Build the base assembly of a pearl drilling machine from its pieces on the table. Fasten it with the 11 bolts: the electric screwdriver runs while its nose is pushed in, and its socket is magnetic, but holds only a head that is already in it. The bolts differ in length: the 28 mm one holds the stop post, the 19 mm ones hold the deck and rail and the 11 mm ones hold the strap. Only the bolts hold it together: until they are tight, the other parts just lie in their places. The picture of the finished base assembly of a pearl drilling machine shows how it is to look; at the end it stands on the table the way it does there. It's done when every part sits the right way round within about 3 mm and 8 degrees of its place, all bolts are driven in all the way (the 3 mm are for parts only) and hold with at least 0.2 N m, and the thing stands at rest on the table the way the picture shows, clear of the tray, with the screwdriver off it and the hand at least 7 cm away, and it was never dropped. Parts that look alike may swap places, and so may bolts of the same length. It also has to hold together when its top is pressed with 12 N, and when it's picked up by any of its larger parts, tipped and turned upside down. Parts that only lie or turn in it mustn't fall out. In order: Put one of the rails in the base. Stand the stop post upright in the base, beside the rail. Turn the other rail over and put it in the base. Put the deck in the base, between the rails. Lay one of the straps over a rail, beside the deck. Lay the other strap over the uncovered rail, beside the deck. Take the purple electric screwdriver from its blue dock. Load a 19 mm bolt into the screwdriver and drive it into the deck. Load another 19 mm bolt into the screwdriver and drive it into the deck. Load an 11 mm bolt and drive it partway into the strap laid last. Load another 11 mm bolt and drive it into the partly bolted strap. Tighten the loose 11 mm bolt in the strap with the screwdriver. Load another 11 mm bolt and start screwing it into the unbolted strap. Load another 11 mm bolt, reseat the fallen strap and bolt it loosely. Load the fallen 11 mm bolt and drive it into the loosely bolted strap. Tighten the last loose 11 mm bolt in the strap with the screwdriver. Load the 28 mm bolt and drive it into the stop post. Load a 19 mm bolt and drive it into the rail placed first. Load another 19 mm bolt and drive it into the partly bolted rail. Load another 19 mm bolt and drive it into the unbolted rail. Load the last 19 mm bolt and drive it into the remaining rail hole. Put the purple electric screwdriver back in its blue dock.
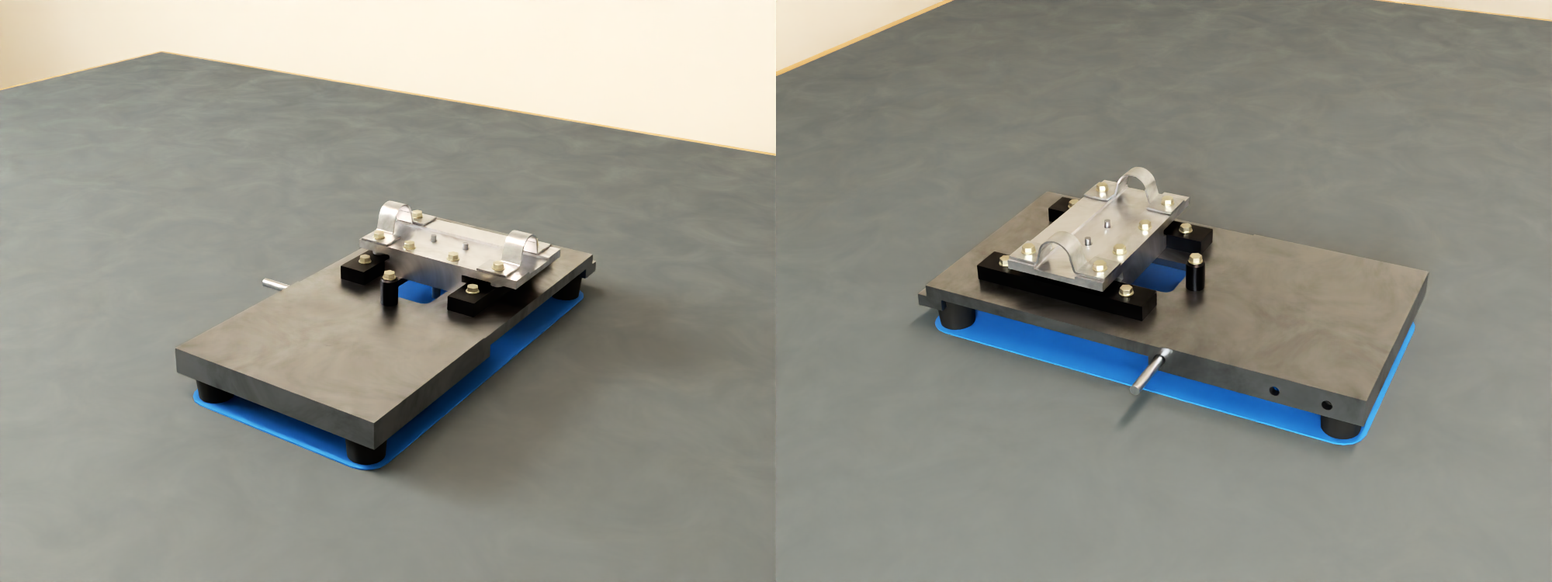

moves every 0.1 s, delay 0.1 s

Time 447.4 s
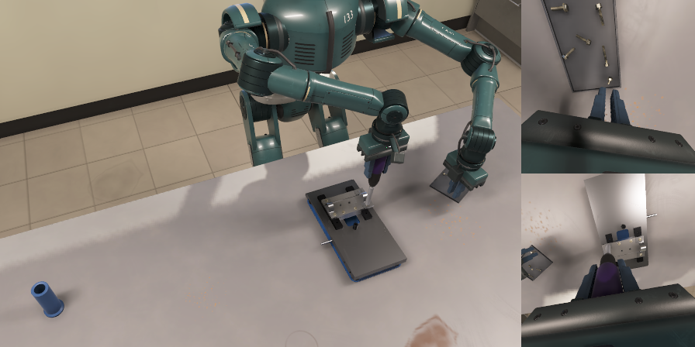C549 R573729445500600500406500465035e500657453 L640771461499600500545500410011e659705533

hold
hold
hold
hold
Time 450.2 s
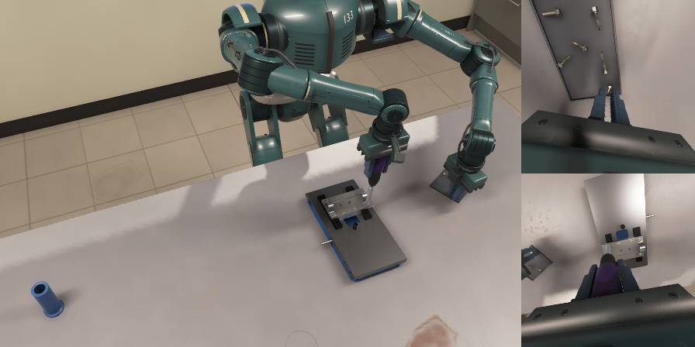C549 R573728445500600500406500465035e500657454 L641775462499600500542500409011e660707534

hold
hold
L500500500500500500497
hold
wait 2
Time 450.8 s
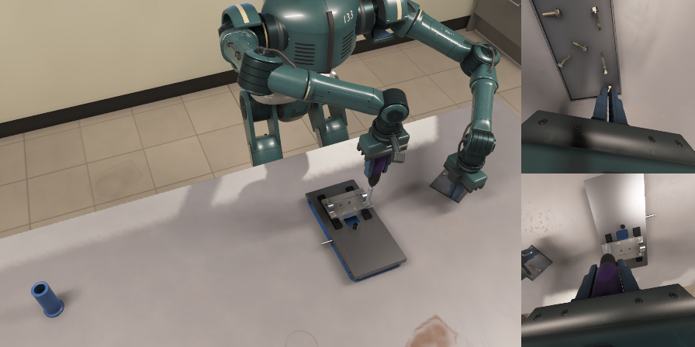C549 R573728445500600500406500465035e500657454 L641775462499600500542500409005e660707534

hold
L502500502
L504500504
L505501505
L504501504
L501503502
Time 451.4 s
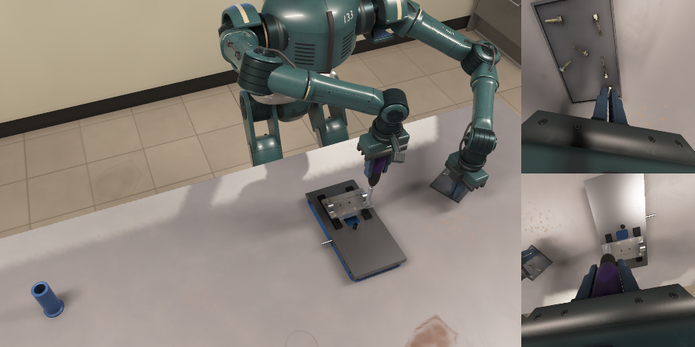C549 R573728445500600500406500465035e500657454 L643775464499600500542500409005e660706536

L499504500
hold
hold
L500501500500500500495
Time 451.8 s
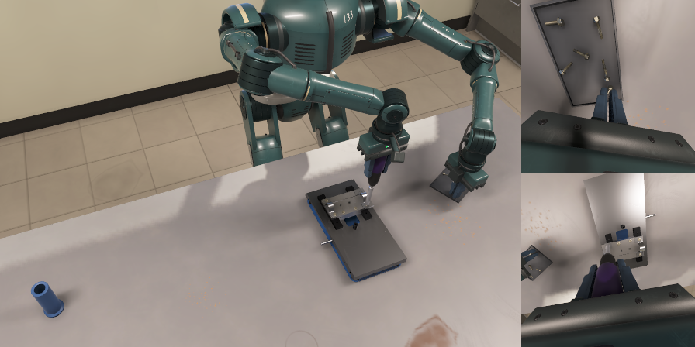C549 R573728445500600500406500465035e500657454 L643776464499600500542500409005e660707536

hold
hold
hold
hold
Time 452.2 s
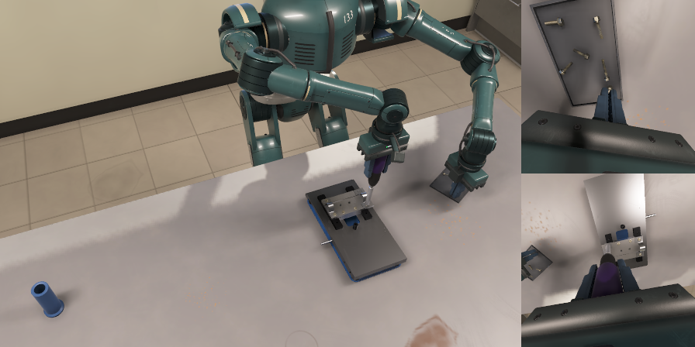C549 R573728445500600500406500465035e500657454 L643776464499600500542500409003e660707536

hold
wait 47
R500501499
R501499499
R501498498
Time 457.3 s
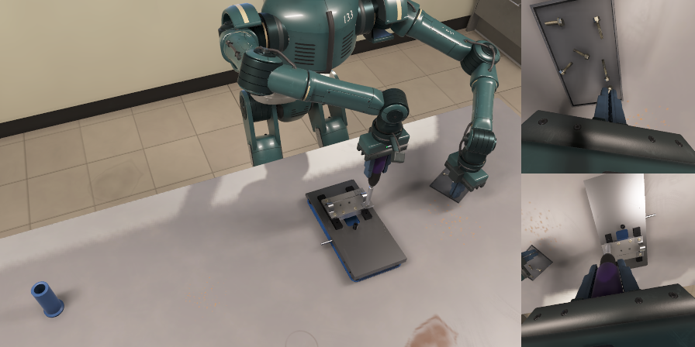C549 R573728445500600500406500465035e500657454 L643776464499600500542500409003e660707536

R501496498
hold
hold
R500497500
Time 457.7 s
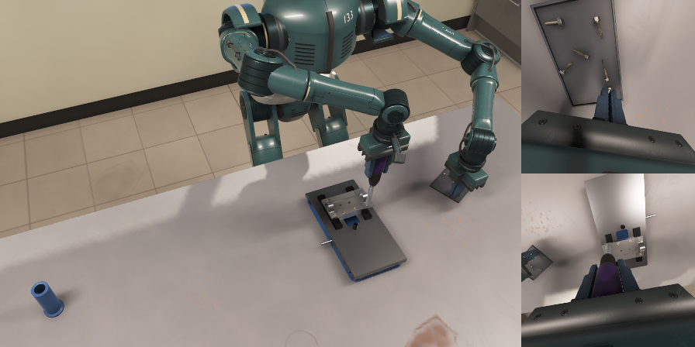C549 R573728444500600501406500465035e501657454 L643776464499600500542500409003e660707536

R500498501
R501499502
R501500503
hold
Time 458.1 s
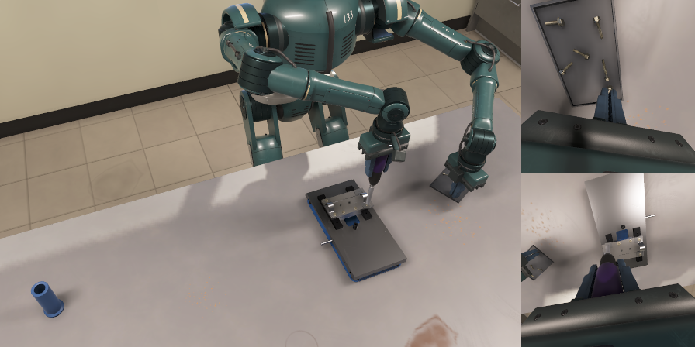C549 R573727445500600500406500465035e501657454 L643776464499600500542500409003e660707536

R501501501
R500502500
R500503500
hold
